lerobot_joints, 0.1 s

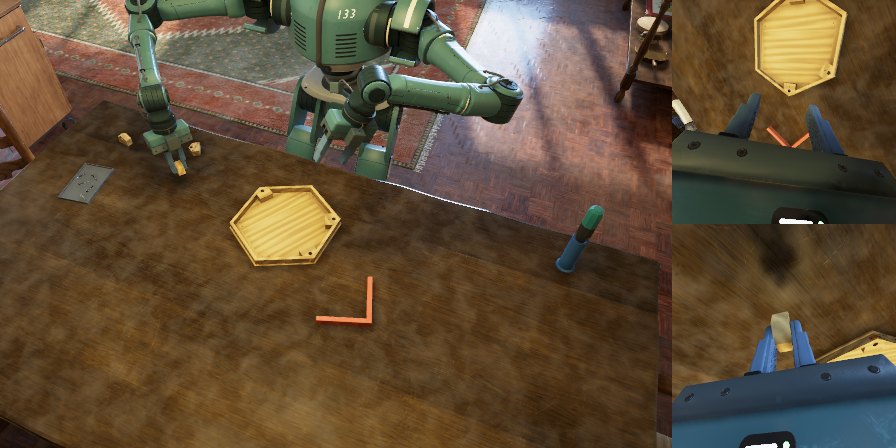R joints 83 65 -100 104 86 -65 -18, 453 -302 105, 10 14 -98, -84 54 -1, 19. L joints 85 55 -70 115 -85 81 -77, 447 157 297, 20 -37 -91, -65 65 -40, 58. Torso joints 399. Base. Camera 1258 502 1111, -59 -24 -77, -38 92 0
{"right_j1.pos": 83.1, "right_j2.pos": 64.9, "right_j3.pos": -100.5, "right_j4.pos": 103.6, "right_j5.pos": 86.0, "right_j6.pos": -64.8, "right_j7.pos": -18.4, "right_grip.pos": 17, "left_j1.pos": 85.1, "left_j2.pos": 55.2, "left_j3.pos": -70.3, "left_j4.pos": 114.8, "left_j5.pos": -84.9, "left_j6.pos": 80.5, "left_j7.pos": -76.8, "left_grip.pos": 52, "t1.pos": 398.8, "forward.pos": 0.0, "left.pos": 0.0, "turn_left.pos": 0.0}

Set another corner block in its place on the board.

{"right_j1.pos": 84.1, "right_j2.pos": 64.3, "right_j3.pos": -99.2, "right_j4.pos": 108.8, "right_j5.pos": 86.5, "right_j6.pos": -60.6, "right_j7.pos": -29.0, "right_grip.pos": 0, "left_j1.pos": 83.1, "left_j2.pos": 49.3, "left_j3.pos": -69.8, "left_j4.pos": 108.4, "left_j5.pos": -79.1, "left_j6.pos": 78.3, "left_j7.pos": -68.4, "left_grip.pos": 52, "t1.pos": 400.7, "forward.pos": 0.0, "left.pos": 0.0, "turn_left.pos": 0.0}
